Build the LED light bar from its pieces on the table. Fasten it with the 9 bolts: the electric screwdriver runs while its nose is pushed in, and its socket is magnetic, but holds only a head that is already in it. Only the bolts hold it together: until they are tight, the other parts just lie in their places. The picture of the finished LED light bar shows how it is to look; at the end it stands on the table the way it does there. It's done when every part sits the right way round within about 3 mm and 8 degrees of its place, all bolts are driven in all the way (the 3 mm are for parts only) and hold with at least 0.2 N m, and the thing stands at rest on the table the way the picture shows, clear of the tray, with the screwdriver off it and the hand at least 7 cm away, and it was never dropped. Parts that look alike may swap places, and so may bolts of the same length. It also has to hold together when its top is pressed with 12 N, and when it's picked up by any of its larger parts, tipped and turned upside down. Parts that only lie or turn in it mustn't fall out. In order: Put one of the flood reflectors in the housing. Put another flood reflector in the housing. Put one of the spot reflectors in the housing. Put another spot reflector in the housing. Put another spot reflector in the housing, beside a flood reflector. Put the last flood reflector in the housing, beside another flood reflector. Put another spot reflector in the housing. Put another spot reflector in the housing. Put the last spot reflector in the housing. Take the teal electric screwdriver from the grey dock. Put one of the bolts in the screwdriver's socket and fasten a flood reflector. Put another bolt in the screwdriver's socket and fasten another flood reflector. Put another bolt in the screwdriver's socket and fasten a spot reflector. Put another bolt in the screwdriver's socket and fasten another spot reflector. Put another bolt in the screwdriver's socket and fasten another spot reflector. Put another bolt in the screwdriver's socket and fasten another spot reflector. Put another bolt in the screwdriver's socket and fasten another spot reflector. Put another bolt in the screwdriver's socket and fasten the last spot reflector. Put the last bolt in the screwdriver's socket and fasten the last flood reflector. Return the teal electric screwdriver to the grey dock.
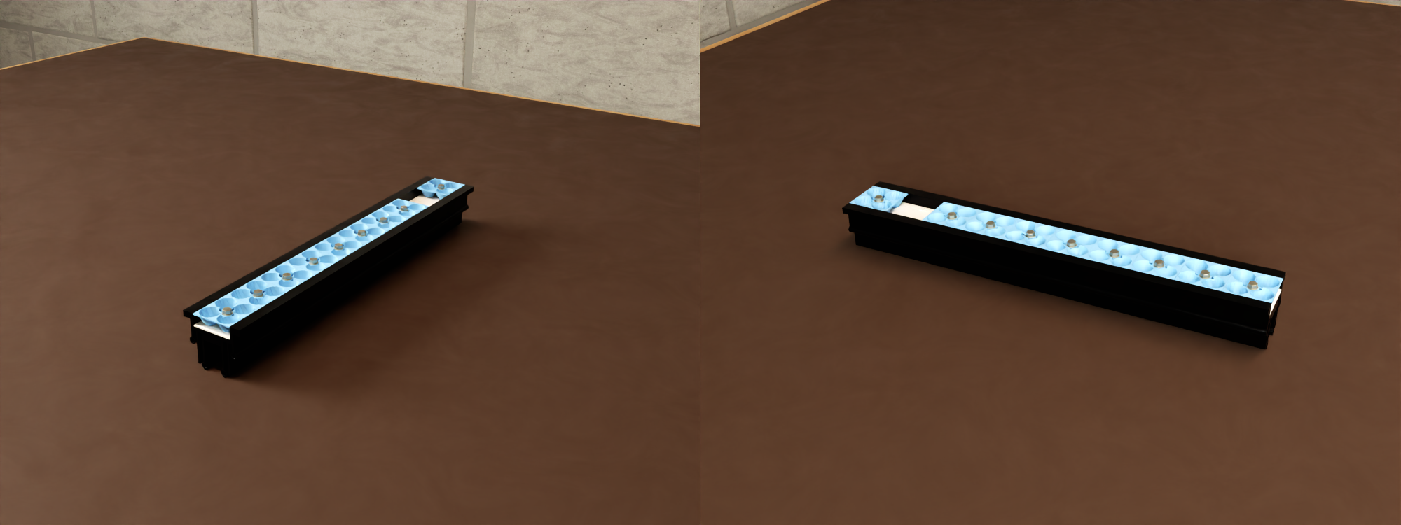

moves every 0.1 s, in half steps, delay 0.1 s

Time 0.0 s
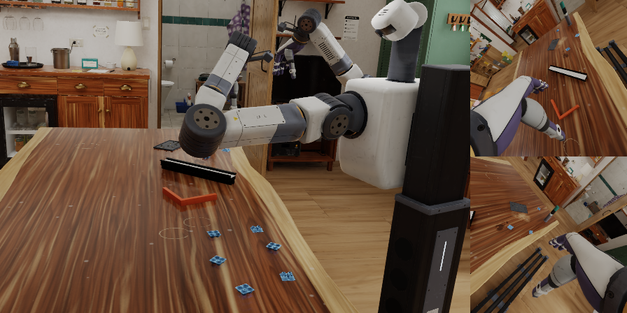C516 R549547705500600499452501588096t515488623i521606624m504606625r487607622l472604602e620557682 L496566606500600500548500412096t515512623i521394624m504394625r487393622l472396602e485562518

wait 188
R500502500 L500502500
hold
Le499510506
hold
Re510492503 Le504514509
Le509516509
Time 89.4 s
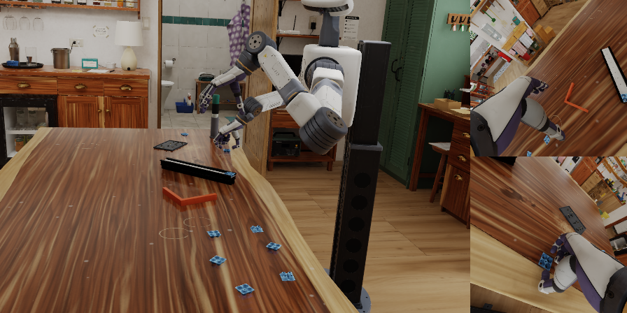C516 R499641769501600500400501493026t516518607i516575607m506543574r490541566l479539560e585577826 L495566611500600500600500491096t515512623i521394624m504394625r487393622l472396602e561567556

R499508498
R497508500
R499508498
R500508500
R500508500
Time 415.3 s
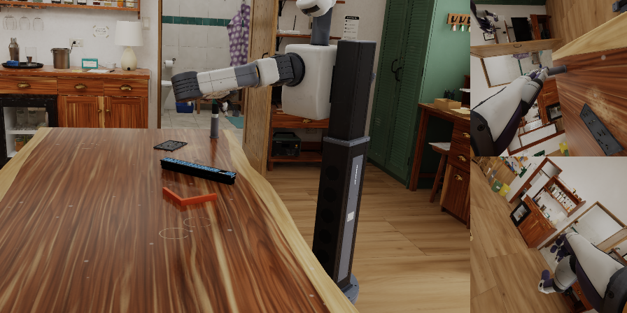C516 R554567885475587543433453557026t516519606i517576607m506544574r490540566l479539560e662563843 L477602777429559537452497413029t555396574i526357597m504347602r482356598l460377585e462558663

L520496577508500514500
L522496575506500513500
L520496577506500513500e501522590
L521496578506500513500
L521498581508500514500
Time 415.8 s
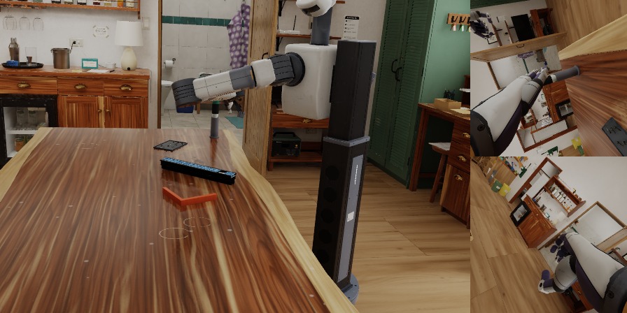C516 R554567885475587543433453557026t516519606i517576607m506544574r490540566l479539560e662563843 L481600797422548540452496412029t555396574i526357597m504347602r482356598l460377585e460567687

L521498581508500514500
L520498579506500513500
L520496577506502513500e521512578
L519498575506502513500
L516498574506500513500
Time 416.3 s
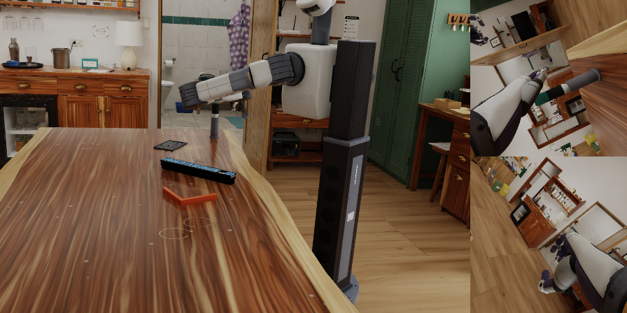C516 R554567885475587543433453557026t516519606i517576607m506544574r490540566l479539560e662562843 L487599820417535543453496412029t555396574i526357597m504347602r482356598l460377585e466573713

L514500564507500510500
L510498545506500508500
L505498524
L501498509
hold
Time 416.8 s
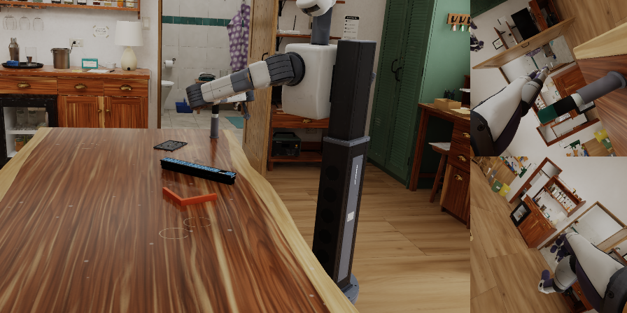C516 R554567885475587543433453557026t516519606i517576607m506544574r490540566l479539560e662562843 L489599830414529543454496411029t555396574i526357597m504347602r482356598l460377585e470575722

hold
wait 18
L496502501
L488504501
L474508501
L461512501e488490484
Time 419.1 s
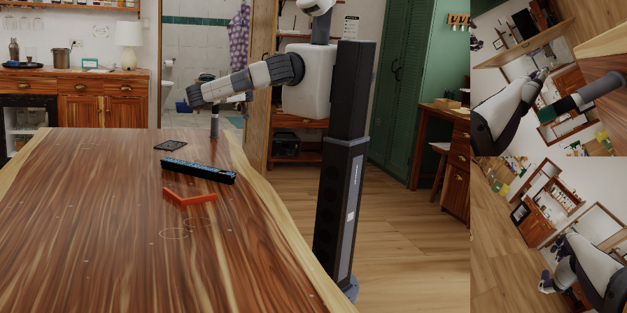C516 R554567885475587543433453557026t516519606i517576607m506544574r490540566l479539560e662562843 L487599830415529543454496411029t555396574i526357597m504347602r482356598l460377585e470575721

L456512500
L454510498
L460510496
L468508496
L474506499
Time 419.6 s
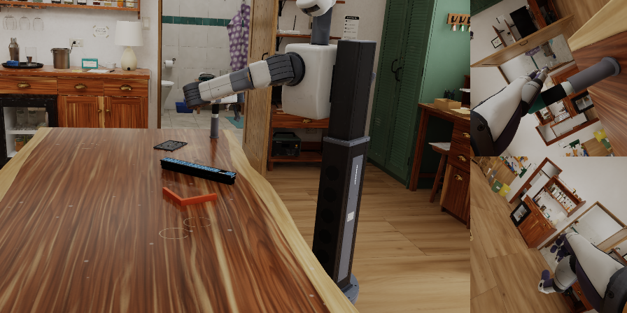C516 R554567885475587543433453557026t516519606i517576607m506544574r490540566l479539560e662562843 L477602830415529543454496411029t555396574i526357597m504347602r482356598l460377585e467573717

L476506500
L481504501
L488502501
L494500499
L497500500
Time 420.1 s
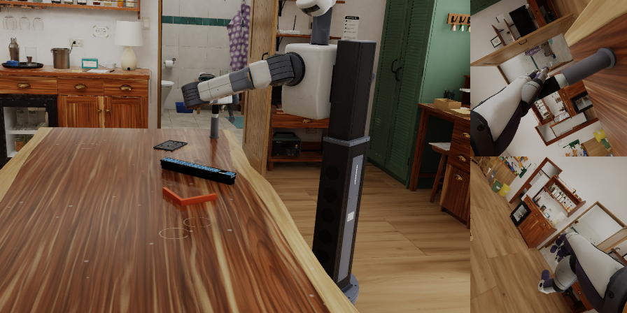C516 R554567885475587543433453557026t516519606i517576607m506544574r490540566l479539560e662562843 L472603830415529543454496411029t555396574i526357597m504347602r482356598l460377585e466573715

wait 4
Li500502501
Lt502501501i499514510m500507506r500502502
Lt505504502i498537516m500529517r501516512l501507506
Lt507505503i497553508m501550514r503540516l504525513
Lt507507504i498544497m501556504r504553510l506542510
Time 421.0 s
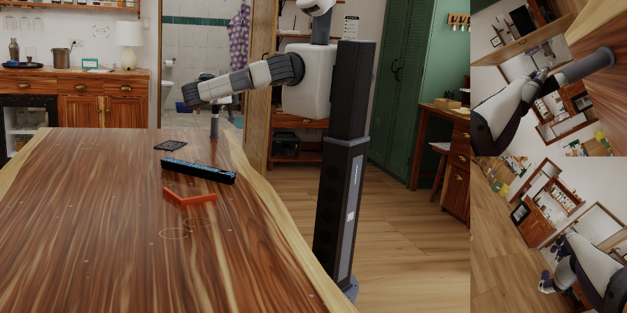C516 R554567885475587543433453557026t516519606i517576607m506544574r490540566l479539560e662562843 L472603830415529543454496411010t558398576i525382611m504364614r483365605l461381589e466573714

Li499527492m501540493r503546497l506541500
Li500510496m500521493r501527494l504528493
Li500504499l502514494
Lt501501501i500502500r500505498
Li500502499
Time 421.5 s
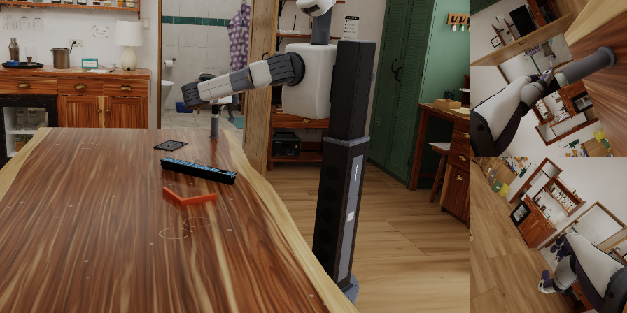C516 R554567885475587543433453557026t516519606i517576607m506544574r490540566l479539560e662562843 L472603830415529543454496411000t564404579i523418605m505415611r486419608l468429591e466573714

hold
Lt500501501
Li500506496m500506495r501507495l500505496
Lm500507495
L497502500i500506496m500507496r500507495
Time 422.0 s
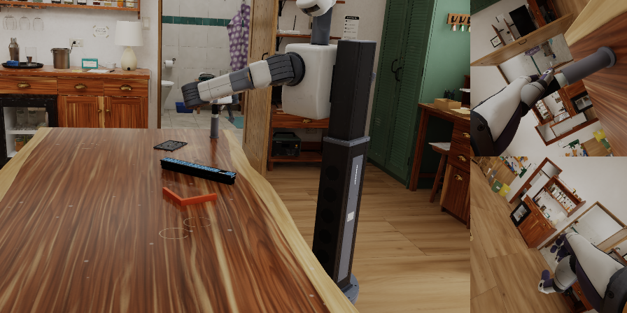C516 R554567885475587543433453557026t516519606i517576607m506544574r490540566l479539560e662562843 L472603830415529543454496411000t564405580i523422603m505419608r487425604l469434589e466573715

Li500506497m500506497r500505497l501503498
Li500506497m500506497r500505497l501503498
Li500507497m500506496r500505497l501504498
L499502498m500506496r500505497l500503498
L498504501i500507497m500506496r500505497l500503498
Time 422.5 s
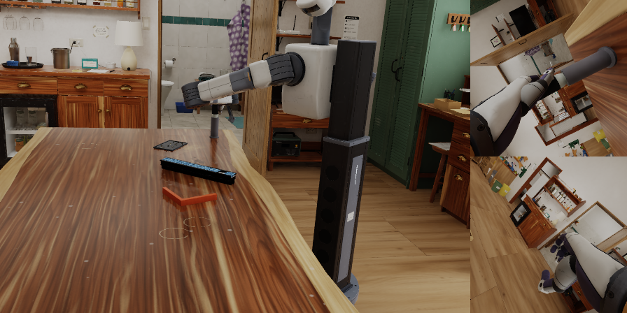C516 R554567885475587543433453557026t516519606i517576607m506544574r490540566l479539560e662562843 L472603830415529543454496411000t565405579i523424602m505428603r487433599l469439585e466573715

L500504503m500505496r501504497l500503498
L498506504
L497506507t499500500m500503498r500502498
L497506510500502503500m500503498r500502498
L495506511i500503498m500503497r500502498l500501499
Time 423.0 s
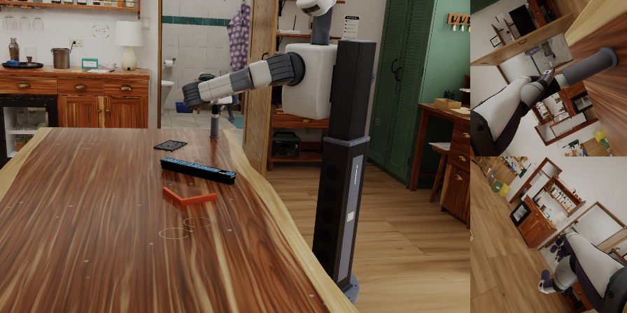C516 R554567885475587543433453557026t516519606i517576607m506544574r490540566l479539560e662562843 L472603831415529543454496411000t565405579i523429601m505435598r488438595l470442583e467573716

Li500503498m500503497r500502498
Lt500500501i500503498r500502498
Li500503498m500502497r500502498l501501499
Lm500502497r500502498
Li500503498m500502497r500502498
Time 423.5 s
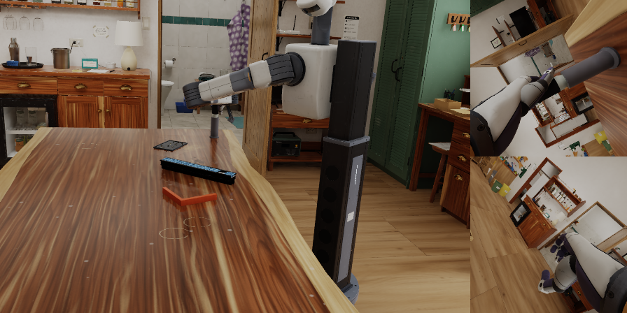C516 R554567884475587543433453557026t516519606i517576607m506544574r490540566l479539560e662562843 L472604833415529544453496412000t566405579i523432599m505439595r488441591l470443582e467573717

Lm500502497r500502498l500501499
Li500503498m500502497r500502498
Lm500502497r500502498
Li499503498m500502497r500502498l500501499
Lm500502497r500502498
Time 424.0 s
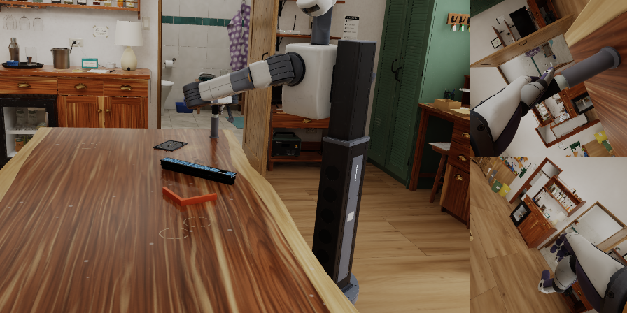C516 R554567885475587543433453557026t516519606i517576607m506544574r490540566l479539560e662562843 L472604833415529544453496412000t566404578i523434598m505441593r488445588l470445581e467573717

Li500503498m500502497r500502498
Li500503498m500502497r500502498l500501499
Lm500502497r500502498
Li500503498m500502497
L497500502500498500500m500502497r501501498l500501499
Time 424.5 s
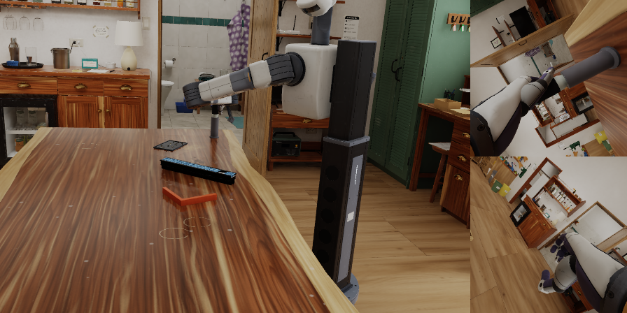C516 R554567885475587543433453557026t516519606i517576607m506544574r490540566l479539560e662562843 L472604833415529544453496412000t566404578i522435598m505442592r487447586l470446580e467573717

L498498504497498500500i500503498
L497490510496500498500m500502497r500501498
L498480511495500496500i500503498r500501498l500501499
L498464511496500498500i500503498m501502497r500501498
L500446510496500498500m500502497r500501498e489458513
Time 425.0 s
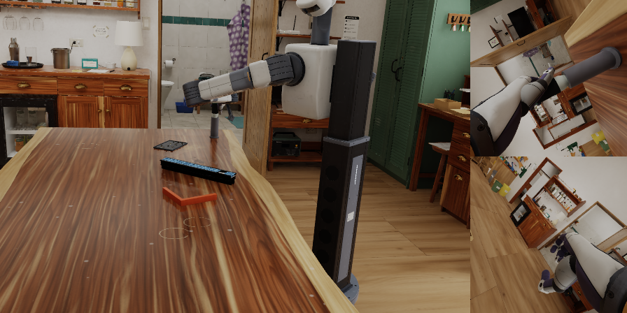C516 R554567885475587543433453557026t516519606i517576607m506544574r490540566l479539560e662562843 L471603834416532543453494412000t566404578i522438598m505444591r488448585l470447580e467571718

L502434506i500503498r500501498l500501499
L502426503m500502497r500501498
L502420499i500503497e488448501
L500420497m500502496r500501498l501501499
L500424500i500503497
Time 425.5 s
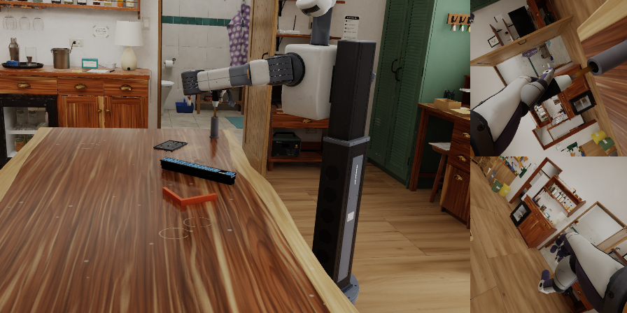C516 R554567885475587543433453557026t516519606i517576607m506544574r490540566l479539560e662562843 L471584835416533543453493412000t566404578i522440597m505446591r488450584l470449579e464557720

L500432500m500502496r500501498
L501446502r500501498l500501499
L501466502i500503497m500502496
Lr500501497
L500494500l500501499
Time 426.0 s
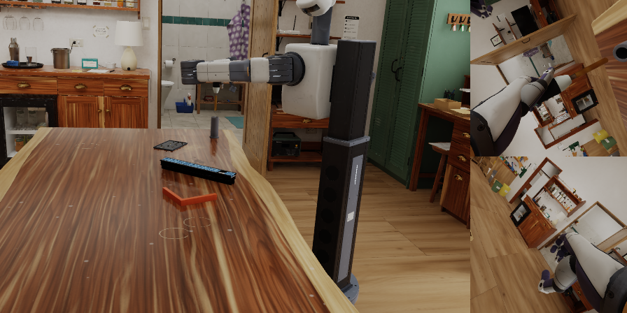C516 R554567885475587543433453557026t516519606i517576607m506544574r490540566l479539560e662562843 L471571836416533542453493412000t566404578i522441597m505448590r488452584l471451578e463551721

Li499503497m500502496r500501497
hold
Lr500501497l500501499
L502500499i500503497
Lm500502496r500501497
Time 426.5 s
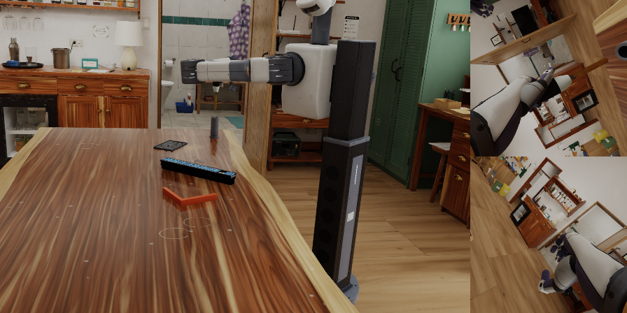C516 R554567885475587543433453557026t516519606i517576607m506544574r490540566l479539560e662562843 L471571836416533542453493412000t565404578i521443596m505450589r488453583l471452577e463551721

Ll500501499
Lr500501497
Li500503497m500501495r500501497
Ll500501499
Lm500501495r500501497
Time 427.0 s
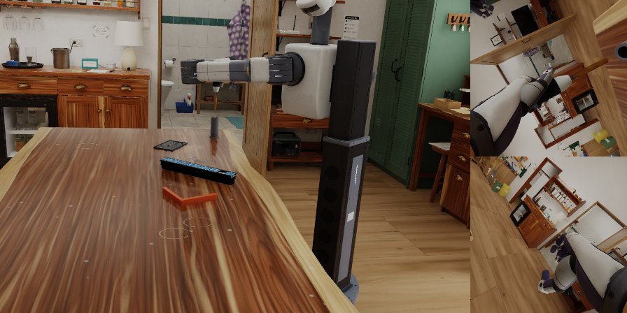C516 R554567885475587543433453557026t516519606i517576607m506544574r490540566l479539560e662562843 L471571836416533542453493412000t565404578i521445596m505451589r488455582l471454577e463551721

Li501503497
Lm500501495r500501497l500501498
hold
Lm500501495r500501497
Lr500501497
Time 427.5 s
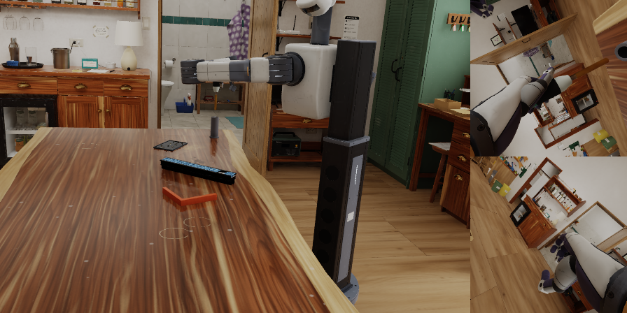C516 R554567885475587543433453557026t516519606i517576607m506544574r490540566l479539560e662562843 L471571836416533542453493412000t565404578i523447595m505453588r489457581l471455576e463551721

Li499502497m500501495l500501499
Lr500501497
Li499502497m500501495
Li500503497r500501496l500501498
Lm500501495
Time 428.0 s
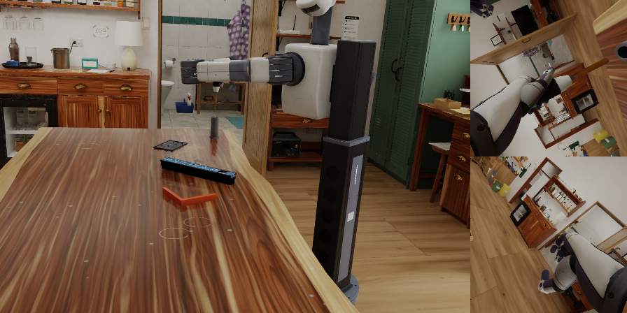C516 R554567885475587543433453557026t516519606i517576607m506544574r490540566l479539560e662562843 L471571836416533542453493412000t565404578i521447595m505454587r489458580l471456575e463551721

Li501502497m500501495
Li500502496
Li500502496m500501495
Lr500501496
Lm500501495l500500498
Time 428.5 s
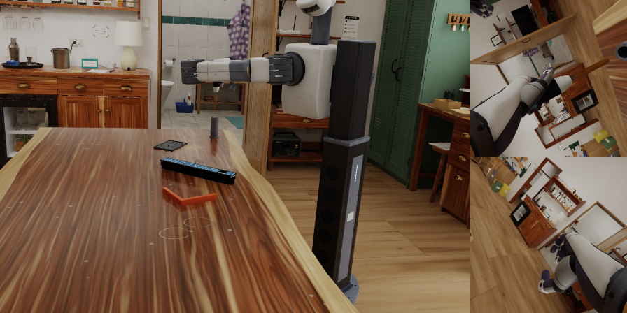C516 R554567885475587543433453557026t516519606i517576607m506544574r490540566l479539560e662562843 L471571836416533542453493412000t565404578i522449594m505455587r489459579l471457575e463551721

Li499502496
Lm500501495
Ll500500498
Li500502496m500501495r500500496
hold
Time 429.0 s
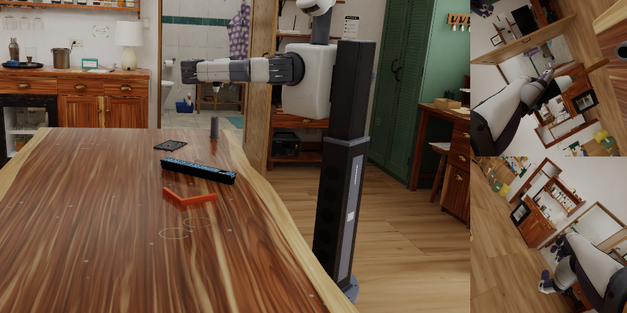C516 R554567885475587543433453557026t516519606i517576607m506544574r490540566l479539560e662562843 L471571836416533542453493412000t565404578i522450594m505456586r489460579l472458574e463551721

Lm500501494l500500498
Li500502496r500500496
hold
Ll500500498
Li500502496r500500496
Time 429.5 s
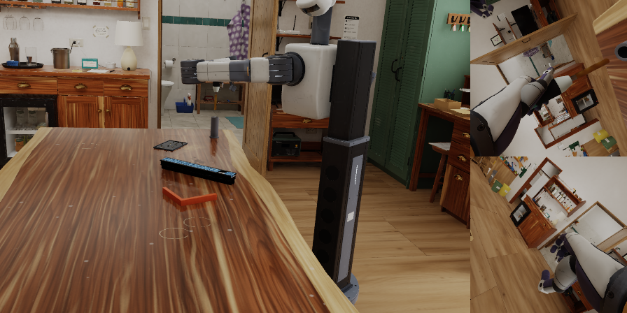C516 R554567885475587543433453557026t516519606i517576607m506544574r490540566l479539560e662562843 L471571836416533542453493412000t565404578i522451593m505457585r489460578l472459573e463551721

hold
Ll500500498
Li500502496
hold
Lr500500496l500500498
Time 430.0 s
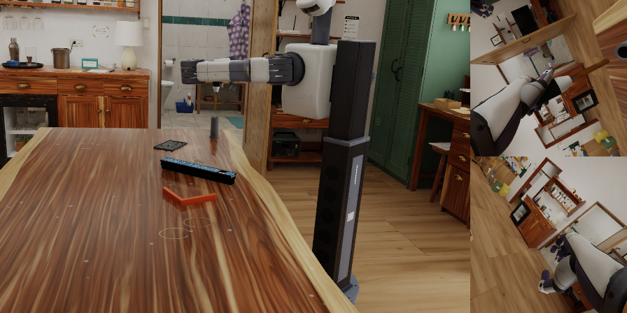C516 R554567885475587543433453557026t516519606i517576607m506544574r490540566l479539560e662562843 L471571836416533542453493412000t565404578i521451593m505457585r489461578l472460573e463551721

Li500502496
hold
Lm500500494l500500498
Li500502496 B503498508
Lr499500496 B508494524
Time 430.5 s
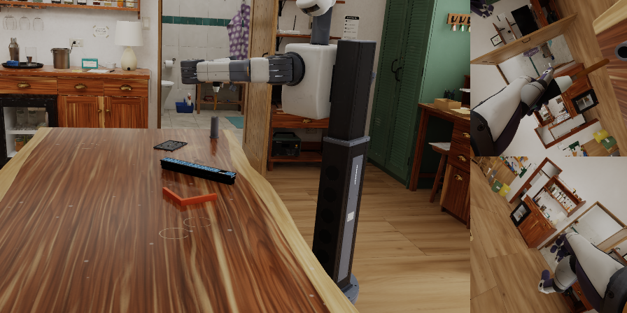C516 R554567885475587543432453557026t516519606i517576607m506544574r490540566l479539560e662562843 L471571835416533542453493412000t565404578i521452593m505458585r489461577l472460572e463551721

Lm500500494l500500498 B515488543
Li500502496 B519484556
Lr500500496 B521482562
Lm500500494l500500498 B518483558
Li500502496 B513486546
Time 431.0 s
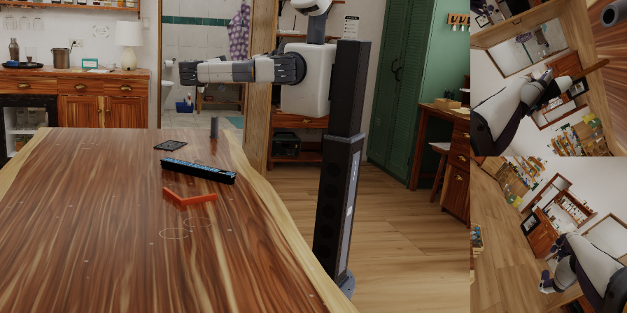C516 R520568886467587537423453543026t516519606i517576607m506544574r490540566l479539560e634562866 L449571822409533525471493405000t565404578i521452592m505458584r489462577l472461572e463551708

Lr500500496 B508491528
Lm500500494l500500498 B504496513
Li500502496 B504495516
Lm500500494 B508489533
Lr500500496l500500498 B513483551
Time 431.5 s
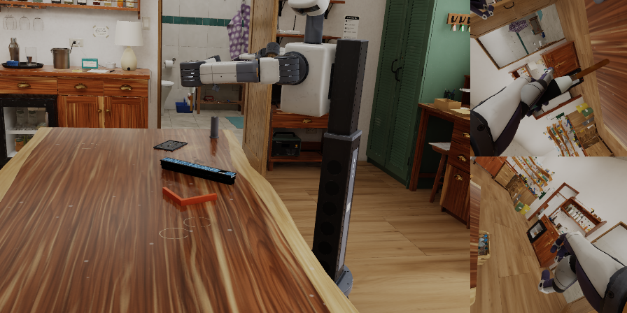C516 R508567884464587534420453536026t516519606i517576607m506544574r490540566l479539560e625562872 L442571815407533518478493403000t565404578i521453592m505459584r489463576l472461572e464551703

Li500502496m500500494 B515479561
B514479560
Ll500500498 B512481552
Li500502496m500500494r500500496 B508486538
B503493519
